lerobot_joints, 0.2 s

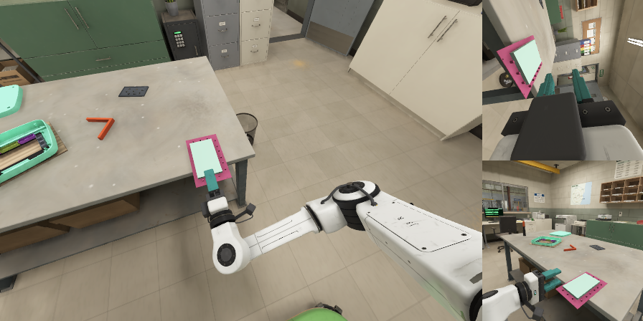R joints 41 46 -134 104 -56 -92 19, 771 179 890, 100 -1 0, 0 0 100, 38. Torso joints 440. Base. Head -20 56. Camera 509 171 1349, 52 -19 -83, -34 -94 0
{"j1.pos": 40.8, "j2.pos": 45.9, "j3.pos": -133.8, "j4.pos": 103.9, "j5.pos": -56.0, "j6.pos": -92.2, "j7.pos": 18.6, "grip.pos": 40, "t1.pos": 439.8, "forward.pos": 0.0, "left.pos": 0.0, "turn_left.pos": 0.0, "pan.pos": -19.9, "tilt.pos": 56.1}

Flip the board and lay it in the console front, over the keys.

{"j1.pos": 40.7, "j2.pos": 45.4, "j3.pos": -134.2, "j4.pos": 102.3, "j5.pos": -56.3, "j6.pos": -91.7, "j7.pos": 19.8, "grip.pos": 40, "t1.pos": 439.8, "forward.pos": -0.2, "left.pos": -0.2, "turn_left.pos": 0.0, "pan.pos": -19.8, "tilt.pos": 56.1}
